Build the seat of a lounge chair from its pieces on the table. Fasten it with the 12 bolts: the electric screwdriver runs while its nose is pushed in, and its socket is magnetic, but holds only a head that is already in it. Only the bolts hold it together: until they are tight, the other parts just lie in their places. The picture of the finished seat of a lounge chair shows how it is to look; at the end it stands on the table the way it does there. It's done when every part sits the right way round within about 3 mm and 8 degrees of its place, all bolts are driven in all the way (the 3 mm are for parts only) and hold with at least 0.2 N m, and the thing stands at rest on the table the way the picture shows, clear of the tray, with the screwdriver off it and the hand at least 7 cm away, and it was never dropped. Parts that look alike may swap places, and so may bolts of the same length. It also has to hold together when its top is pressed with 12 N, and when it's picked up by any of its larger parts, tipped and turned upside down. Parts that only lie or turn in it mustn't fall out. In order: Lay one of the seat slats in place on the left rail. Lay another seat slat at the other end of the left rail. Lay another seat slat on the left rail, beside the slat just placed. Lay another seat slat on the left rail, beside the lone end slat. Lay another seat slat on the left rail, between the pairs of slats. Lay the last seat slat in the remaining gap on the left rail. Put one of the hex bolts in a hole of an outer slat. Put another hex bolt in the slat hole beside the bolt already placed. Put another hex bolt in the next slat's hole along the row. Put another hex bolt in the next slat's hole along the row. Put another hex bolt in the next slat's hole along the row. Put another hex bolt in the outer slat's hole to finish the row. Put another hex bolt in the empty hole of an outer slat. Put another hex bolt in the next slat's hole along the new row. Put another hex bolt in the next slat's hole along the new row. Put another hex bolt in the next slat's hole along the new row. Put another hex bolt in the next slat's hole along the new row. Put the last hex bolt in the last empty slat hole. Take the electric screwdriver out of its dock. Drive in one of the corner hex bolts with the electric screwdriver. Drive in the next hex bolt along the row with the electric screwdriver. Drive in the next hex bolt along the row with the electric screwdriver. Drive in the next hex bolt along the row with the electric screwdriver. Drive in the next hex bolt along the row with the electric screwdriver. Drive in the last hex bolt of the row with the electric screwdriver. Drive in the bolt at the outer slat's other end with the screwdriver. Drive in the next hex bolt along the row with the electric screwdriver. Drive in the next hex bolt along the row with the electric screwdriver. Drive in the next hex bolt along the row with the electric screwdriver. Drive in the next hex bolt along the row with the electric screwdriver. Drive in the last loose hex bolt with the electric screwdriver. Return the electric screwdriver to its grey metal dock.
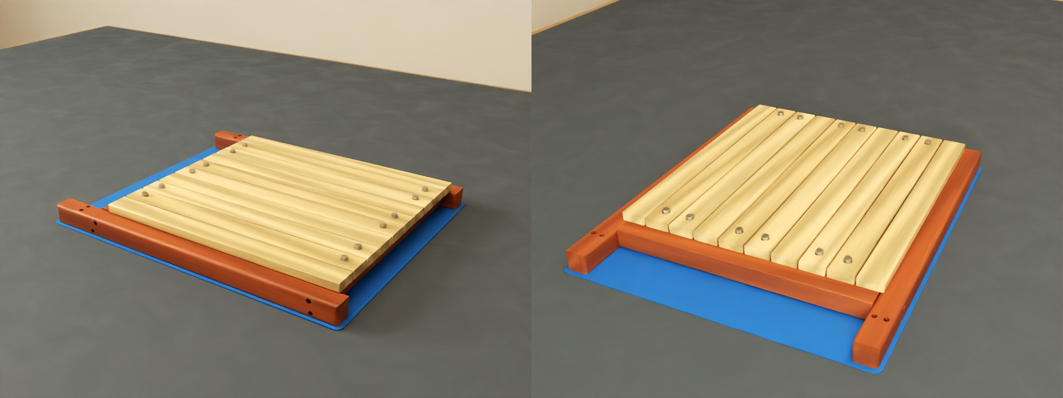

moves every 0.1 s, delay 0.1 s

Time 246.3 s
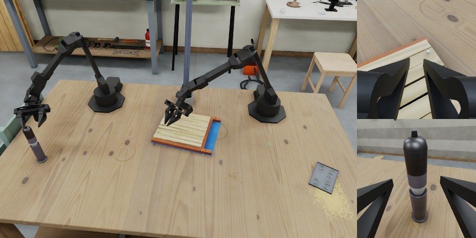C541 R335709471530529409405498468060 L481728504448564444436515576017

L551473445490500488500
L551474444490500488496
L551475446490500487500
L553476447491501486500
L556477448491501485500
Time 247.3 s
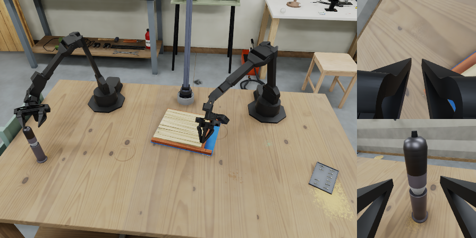C541 R335709471530529409405498468060 L525723464478569431460558571013

L562486458496501482500
L563487460496502481500
L564487463497502481500
L565488465498502481500
L567488467500502481500
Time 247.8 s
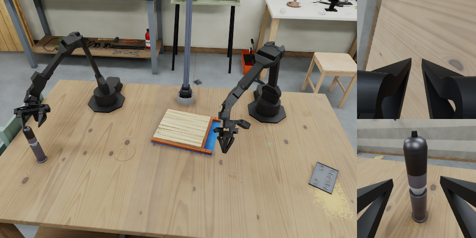C541 R335709471530529409405498468060 L550723449496572431482568571013

L569488469501502481500
L571489472502503481500
L572491474503503481500
L571493475505503481500
L569496476506503481500
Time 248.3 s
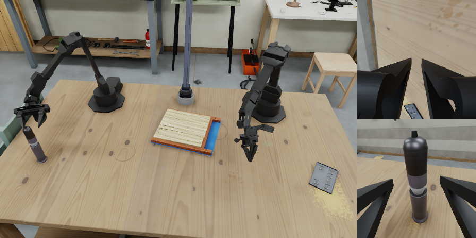C541 R335709471530529409405498468060 L577724439515575435507565576013

L568498478507504481500
L567500479508504482500
L569502481510505483500
L572503482511504483500
L573503483512505484500
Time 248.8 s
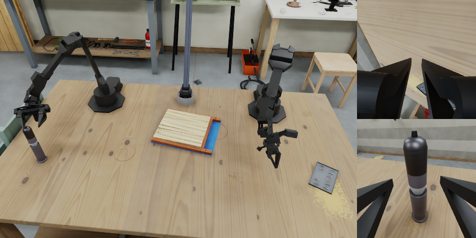C541 R335709471530529409405498468060 L605728433531578445530547583013

L573504485512505485500
L571504487513505486500
L570503488514505487500
L570505488514505488500
L570507487514505489500
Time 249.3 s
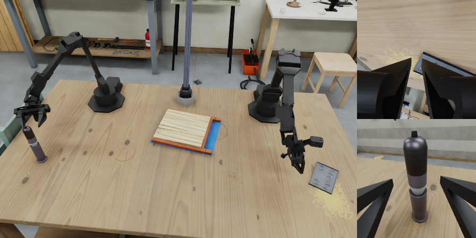C541 R335709471530529409405498468060 L633733430543581460545520587013

L566509485513505491500
L560510483511504493500
L548508483508503495500
L534506483504502497500
L521501486501501498500
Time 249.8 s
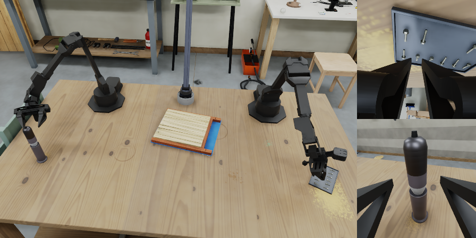C541 R335709471530529409405498468060 L655740426549583472552499586013

hold
hold
L503491493
hold
hold
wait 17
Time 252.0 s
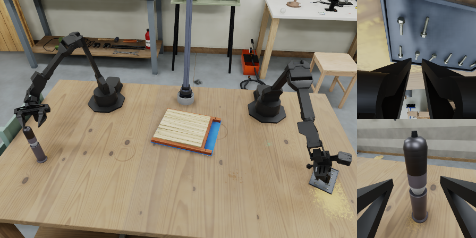C541 R335709471530529409405498468060 L657741425549583472552498585013

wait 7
L503495496498501499500
L502499499499503499500
L502503499500505500500
L503506501500505500500
L504506500
L504505500
L504503499
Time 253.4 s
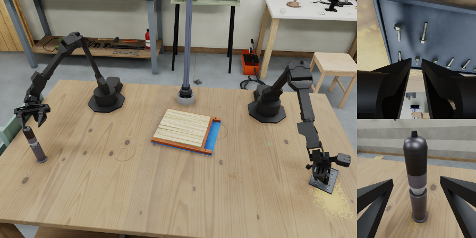C541 R335709471530529409405498468060 L657744425547583470556498583013

L503500499
hold
hold
L503498499499500500487
hold
hold
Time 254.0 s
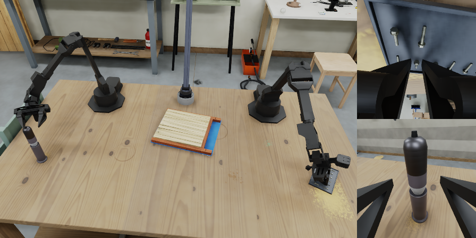C541 R335709471530529409405498468060 L657745425548583470557497582008

hold
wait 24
L502489497498500500500
L502477492496500499500
L499470495495500500500
L495466502495500500500
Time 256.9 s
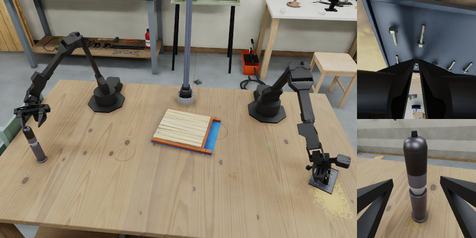C541 R335709471530529409405498468060 L657745425547583471557497582006

L486461511495501502500
L476461523495501504500
L462463530495501507500
L451464534493501509500
L443468535493501511500
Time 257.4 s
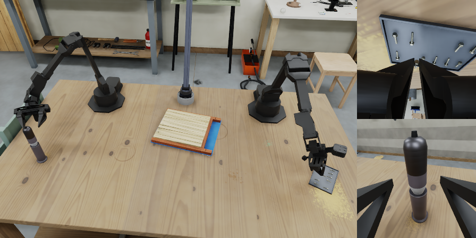C541 R335709471530529409405498468060 L648735434542585468557503582006

L439471534493501513500
L437474532493500514500
L435476529493499516500
L433478528494499517500
L431480526495500518500
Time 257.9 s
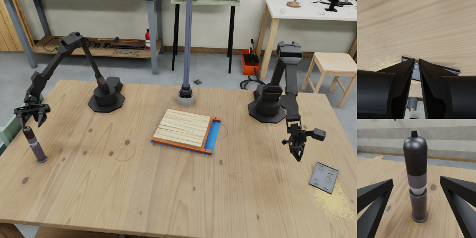C541 R335709471530529409405498468060 L624729447526589463554519582006

L430481527496500518500
L430482528497500518500
L430483529499500519500
L430484529500500519500
L429483528500500520500
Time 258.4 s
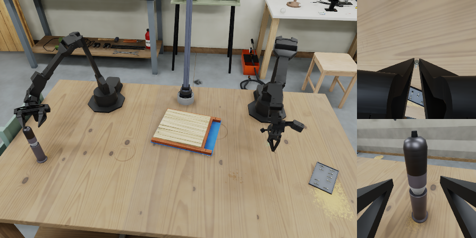C541 R335709471530529409405498468060 L597725458504592462547532582006

L426481526500501520500
L426483527502501520500
L427487529504501520500
L429488530505501519500
L429486531505500519500
